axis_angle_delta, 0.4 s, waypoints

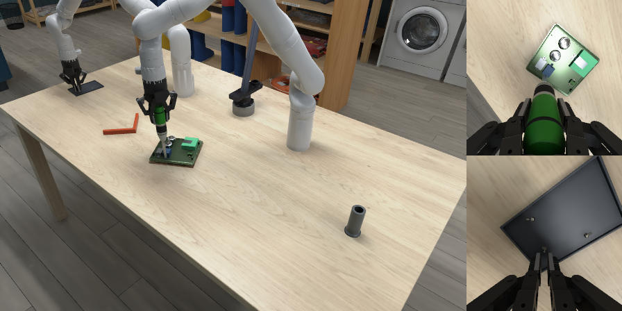R 397 -725 38, 0 0 -100, -77 64 0, 8. L 471 16 195, 0 -1 -100, -92 40 0, 39. Camera 1103 897 831, -60 -52 -61, -66 75 0

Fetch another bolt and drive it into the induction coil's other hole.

right position: 0.0 0.0 -0.2; rotation: 0.10 -0.12 -0.99 3.3; gripper: 0.9
left gripper: 3.0
